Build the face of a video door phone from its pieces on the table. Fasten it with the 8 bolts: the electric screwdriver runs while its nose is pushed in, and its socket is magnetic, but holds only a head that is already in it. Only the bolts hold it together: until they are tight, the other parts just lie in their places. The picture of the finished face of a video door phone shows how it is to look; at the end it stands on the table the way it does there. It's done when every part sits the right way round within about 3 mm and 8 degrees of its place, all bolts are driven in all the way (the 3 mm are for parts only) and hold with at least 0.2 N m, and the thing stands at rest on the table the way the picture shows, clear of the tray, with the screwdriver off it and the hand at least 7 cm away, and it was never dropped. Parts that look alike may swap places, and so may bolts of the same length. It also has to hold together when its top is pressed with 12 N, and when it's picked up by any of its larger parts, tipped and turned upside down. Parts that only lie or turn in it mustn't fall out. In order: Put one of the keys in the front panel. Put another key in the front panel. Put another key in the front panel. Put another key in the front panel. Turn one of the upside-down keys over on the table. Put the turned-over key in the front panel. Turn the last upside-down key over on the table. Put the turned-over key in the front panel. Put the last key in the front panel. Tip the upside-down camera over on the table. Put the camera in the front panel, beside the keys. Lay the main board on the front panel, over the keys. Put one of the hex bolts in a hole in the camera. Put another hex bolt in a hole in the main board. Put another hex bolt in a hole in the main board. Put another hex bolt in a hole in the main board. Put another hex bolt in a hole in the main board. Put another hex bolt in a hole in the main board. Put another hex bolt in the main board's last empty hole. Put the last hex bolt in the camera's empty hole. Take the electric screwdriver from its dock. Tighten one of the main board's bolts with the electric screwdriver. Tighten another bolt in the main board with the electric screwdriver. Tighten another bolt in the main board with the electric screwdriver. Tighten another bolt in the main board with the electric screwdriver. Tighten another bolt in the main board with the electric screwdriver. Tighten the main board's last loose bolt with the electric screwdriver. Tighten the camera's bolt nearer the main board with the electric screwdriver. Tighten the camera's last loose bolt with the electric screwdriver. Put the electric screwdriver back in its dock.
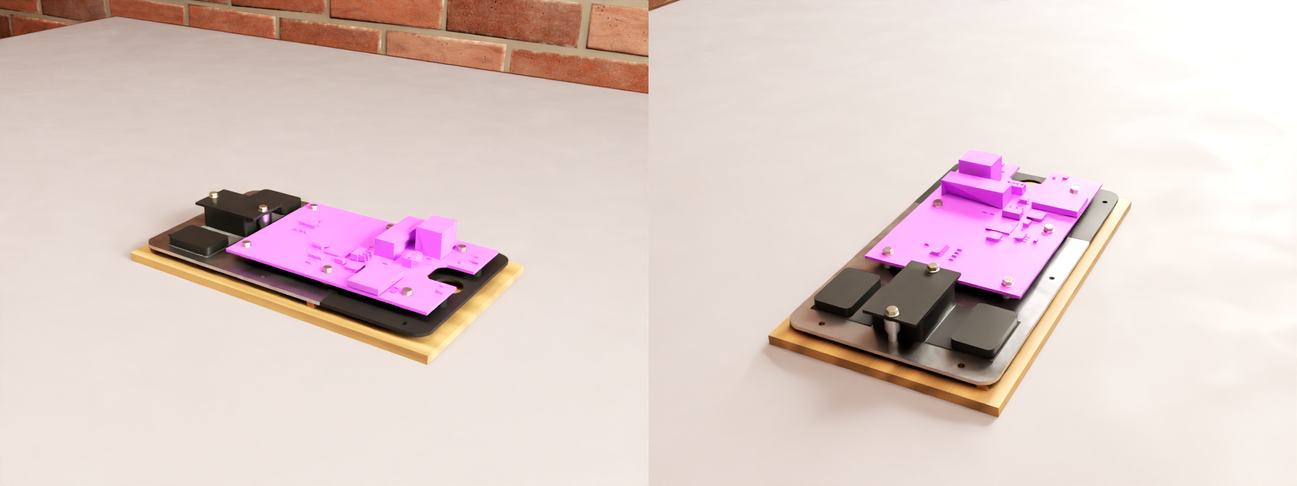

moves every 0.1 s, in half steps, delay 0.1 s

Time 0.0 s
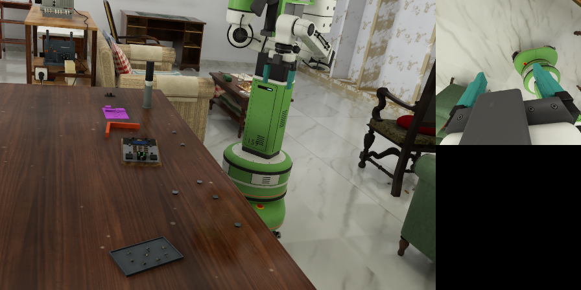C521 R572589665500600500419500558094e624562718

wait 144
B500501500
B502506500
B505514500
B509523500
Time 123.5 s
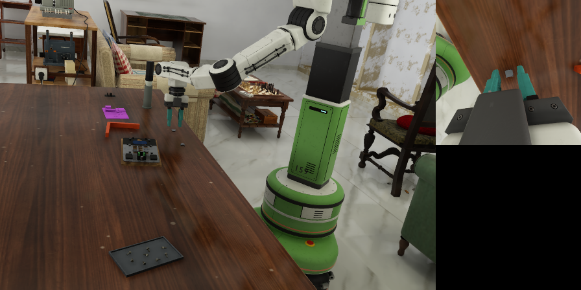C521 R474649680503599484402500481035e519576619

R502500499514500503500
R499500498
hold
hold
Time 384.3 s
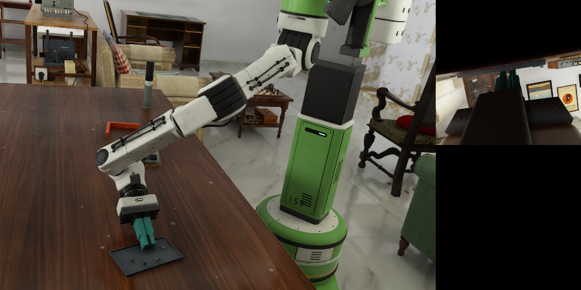C521 R478652465540546421589499545006e510564500

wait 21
R500498500
R500492500503500501500
R499480507505498502500
R498468516508498503500
R494460533514500507500
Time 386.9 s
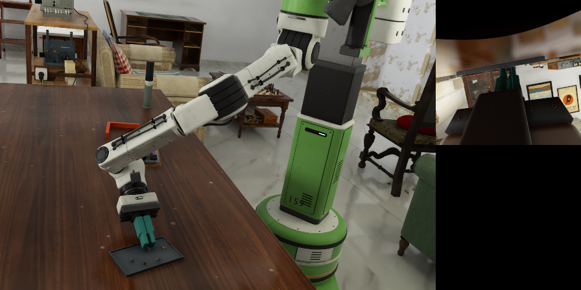C521 R478650465540548422589499545006e511563499

R490456550520500511500
R484458567528498515500e519456477
R479466585535498518500
R473478598540498518500
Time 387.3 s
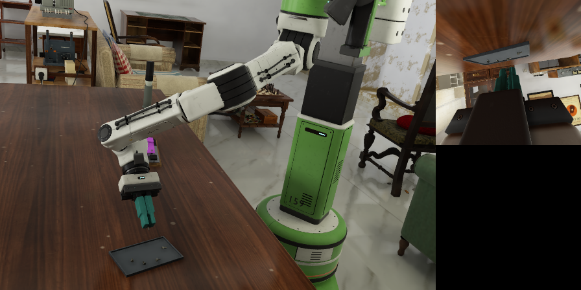C521 R475642475536562430589500545006e515554494

R472488605540498518500
R472496609538498519500e512506493
R473498608536498520500
R475500608534498519500
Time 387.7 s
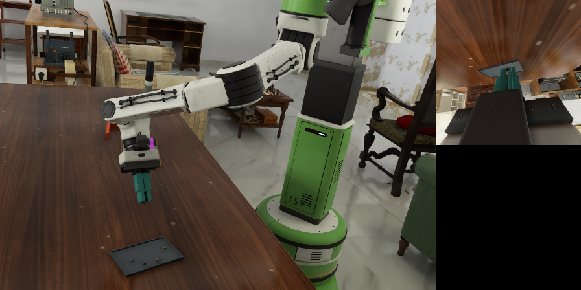C521 R469638497526583451589499546006e519552491

R475500608532498515500
R474502610529498514500e492528512
R474502610528498515500
R473502608525498513500
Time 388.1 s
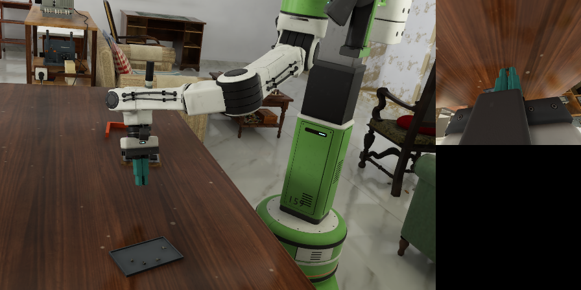C521 R464639520516594472588499547006e519557492

R473500607522498512500
R473498607520498511500e472524527
R476498605520498511500
R477498607517498510500
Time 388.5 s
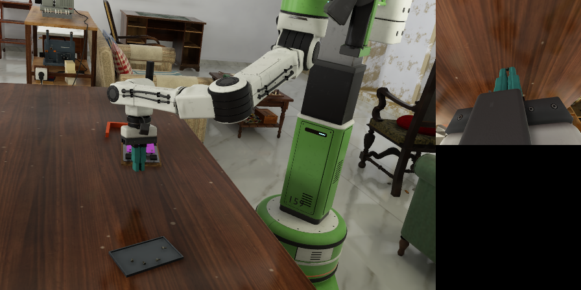C521 R457639543507599488588500548006e514564497

R476498605516500508500
R474500606514500507500e459520543
R474500604514498507500
R474500606512498508500
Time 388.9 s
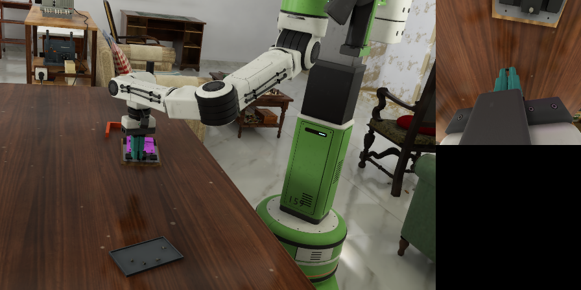C521 R452639566501600499587499549006e506569505

R476500605512498508500
R478502604511498506500e459514558
R477502602509498507500
R475506601509500507500
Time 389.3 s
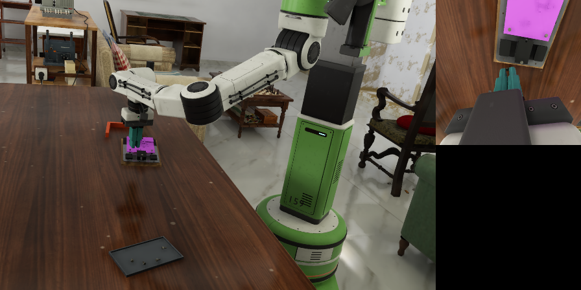C521 R447639588496600508586500550006e497573517

R474512599509500505500
R478516589509498505500
R481516575506498504500
R485514554506500504500e484506539
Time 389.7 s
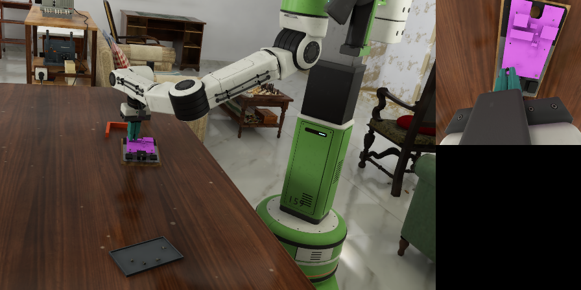C521 R441641609492599514586500551006e490576531

R491512536
R496506517
hold
hold
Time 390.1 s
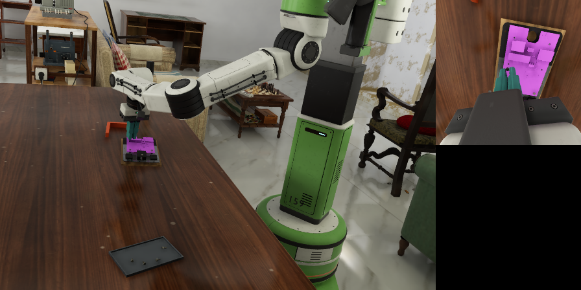C521 R439644618491598516586500551006e487577538

hold
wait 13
R500502500
R501506502
R501512502
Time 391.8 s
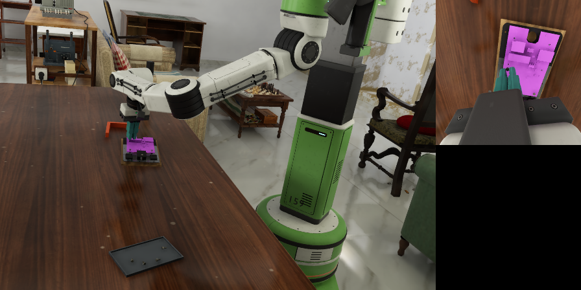C521 R439644618491598516586500551006e487578538

R501518502
R500520500
R500518500
R500514500
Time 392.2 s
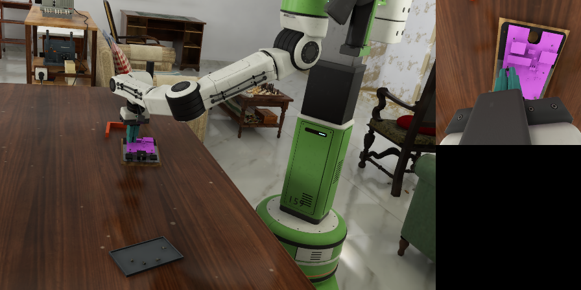C521 R439648618491598516586500551006e488579538

R501510502
R500506500
R500504500
R500504500
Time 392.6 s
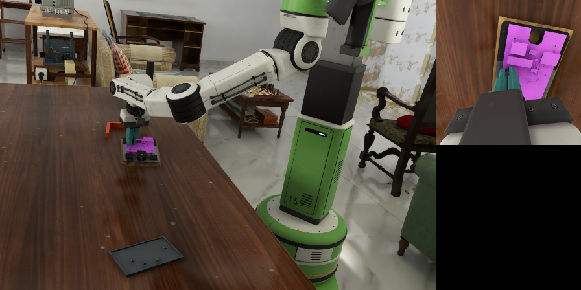C521 R439650618491598516586500551006e488580539

hold
hold
R500500500
hold
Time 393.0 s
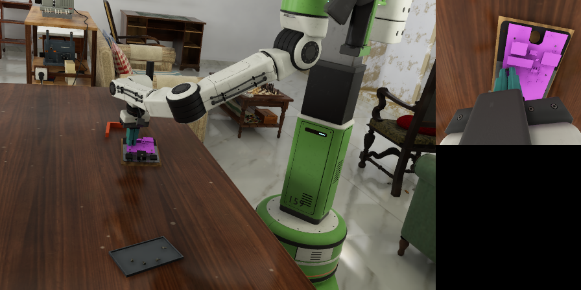C521 R439650618491598516586500551006e488581539

hold
hold
hold
hold
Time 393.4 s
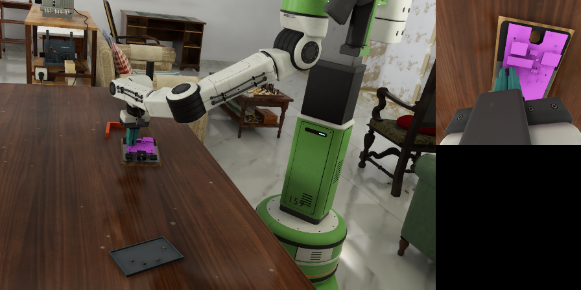C521 R439650618491598516586500551006e489581539

hold
hold
hold
hold
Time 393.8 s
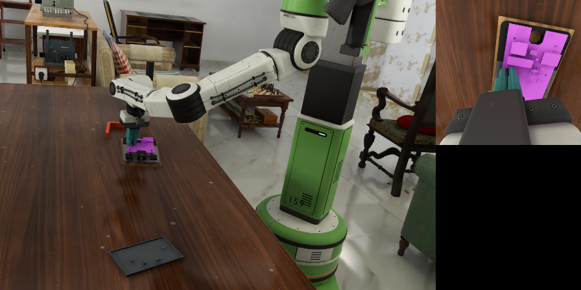C521 R439650618491598516586500551006e489581539

hold
hold
hold
hold
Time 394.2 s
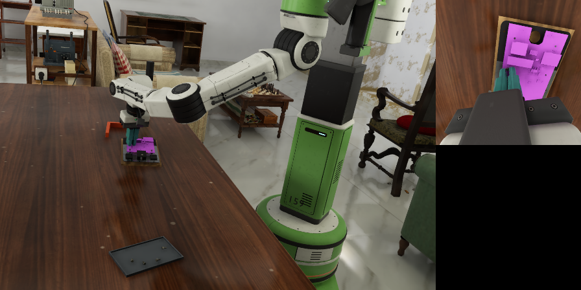C521 R439650618491598516586500551006e488581539

hold
hold
hold
hold
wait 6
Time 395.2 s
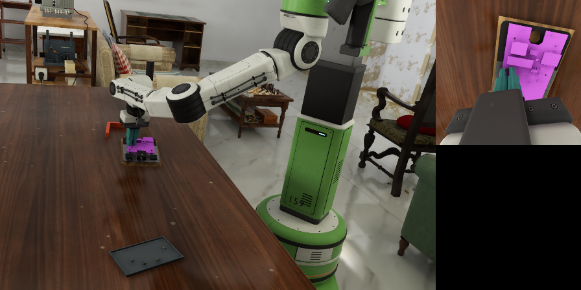C521 R439650618491598516586500551006e489581539

hold
hold
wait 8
R501498502
hold
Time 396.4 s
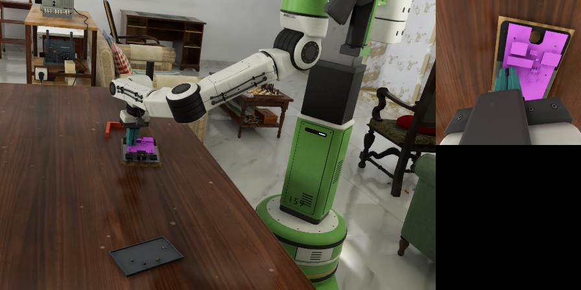C521 R439650618491598516586500551006e489581539

hold
R500498500500500500515
R500498500500500500504
hold
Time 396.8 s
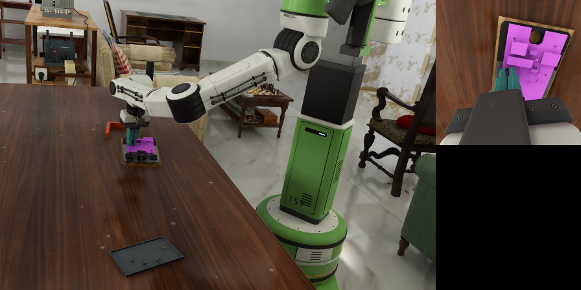C521 R439650618491598516586500551006e488581539

hold
hold
hold
R500498500
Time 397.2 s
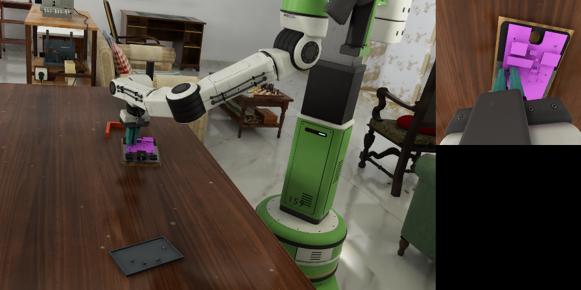C521 R439650618491598516586500551010e488581539

R500496500
R501490497
R504480494
R508472484500496500500
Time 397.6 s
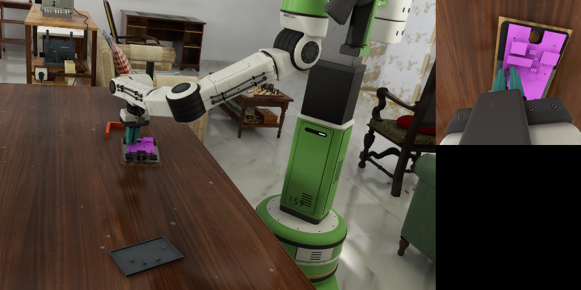C521 R439649618491598516586500551010e488580539

R512466467500490500500
R516464446497484499522e515482448
R521466426497480497500
R528476411497474497500
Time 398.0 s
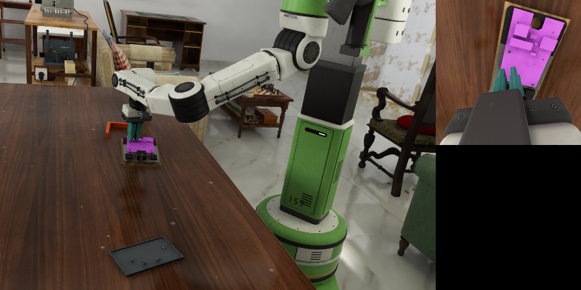C521 R442641609489598514581500558010e490578532

R532486398497470497500
R532492394497470497500e557496422
R532496394498470496500
R532500394498468494500
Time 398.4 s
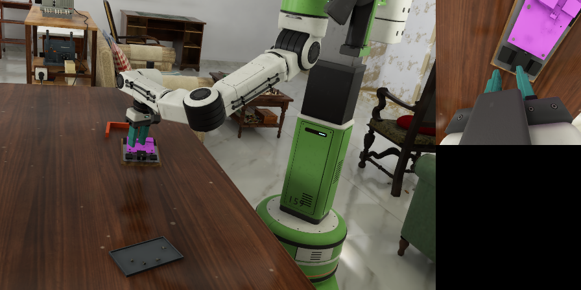C521 R449639587488599510567500574032e501577515

R532502394496468495500
R534502393497470497500e571494441
R534500393498470496500
R532498394498468496500
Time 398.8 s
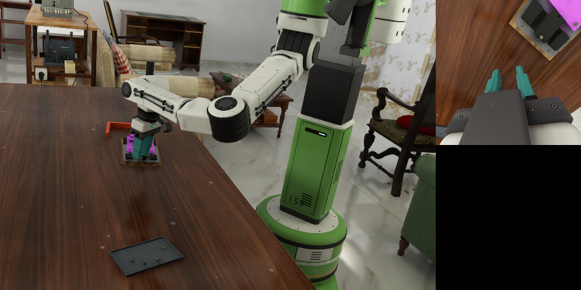C521 R456639564489599506548500588032e516577502

R532500394498468494500
R532500394498470494500
R532500394498470494500e572486466
R532498394498468496500
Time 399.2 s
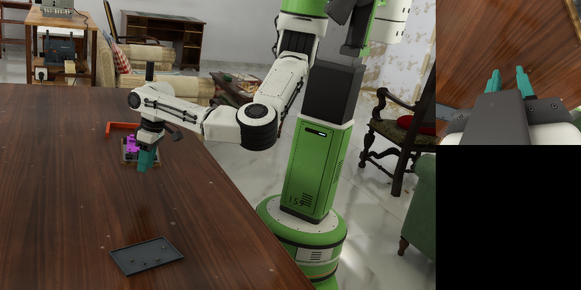C521 R463639542491600503527500596032e533576492

R532498394498468496500
R532500394498470496500
R532500394500470496500e561488481
R532500394500468496500
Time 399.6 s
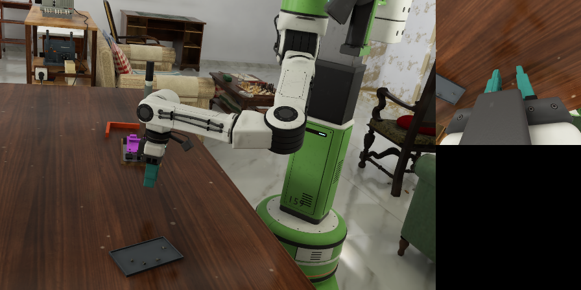C521 R470639519494600501504500600032e548574487

R533500396500468496500
R533502396500470496500
R533504396498470496500
R532510398498470496500e533492495
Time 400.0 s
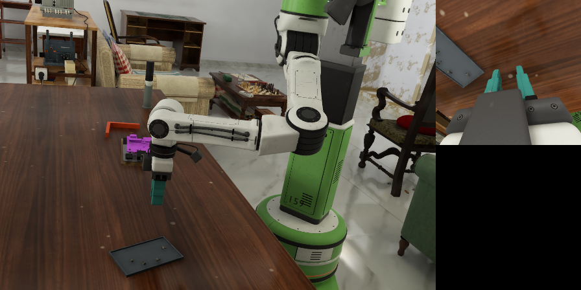C521 R478639496497600500481499598032e560573485

R530522401500472496500
R525532409501474497500
R521536426499478498500
R516534446499484498500
